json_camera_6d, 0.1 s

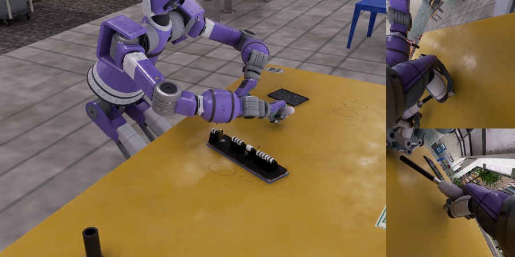R 343 -19 1876, 55 67 49, 49 -74 46, 0, tips 35 64 102, 20 38 67, 5 37 67, -9 34 61. L 205 -57 1982, 21 95 24, 79 -31 52, 0, tips 18 -40 106, 19 -53 107, 7 -45 63, -10 -43 55. Base. Camera 905, -3 -88 -48
{"right": {"position": [0.343, -0.019, 1.876], "rotation": [-0.672, 0.018, 0.740, 0.490, -0.738, 0.463], "gripper": 0.000, "thumb": [0.035, 0.064, 0.102], "index": [0.020, 0.038, 0.067], "middle": [0.005, 0.037, 0.067], "ring": [-0.009, 0.034, 0.061]}, "left": {"position": [0.205, -0.057, 1.982], "rotation": [-0.570, -0.082, 0.817, 0.795, -0.308, 0.523], "gripper": 0.000, "thumb": [0.018, -0.040, 0.106], "index": [0.019, -0.053, 0.107], "middle": [0.007, -0.045, 0.063], "ring": [-0.010, -0.043, 0.055]}, "base": [0.000, 0.000, 0.000]}

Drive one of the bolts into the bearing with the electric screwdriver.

{"right": {"position": [0.343, -0.020, 1.876], "rotation": [-0.673, 0.016, 0.739, 0.492, -0.737, 0.464], "gripper": 0.000, "thumb": [0.034, 0.065, 0.101], "index": [0.021, 0.047, 0.057], "middle": [0.005, 0.046, 0.058], "ring": [-0.011, 0.043, 0.053]}, "left": {"position": [0.204, -0.055, 1.983], "rotation": [-0.570, -0.082, 0.817, 0.795, -0.308, 0.523], "gripper": 0.000, "thumb": [0.019, -0.043, 0.105], "index": [0.020, -0.049, 0.105], "middle": [0.007, -0.045, 0.063], "ring": [-0.010, -0.043, 0.055]}, "base": [0.000, 0.000, 0.000]}
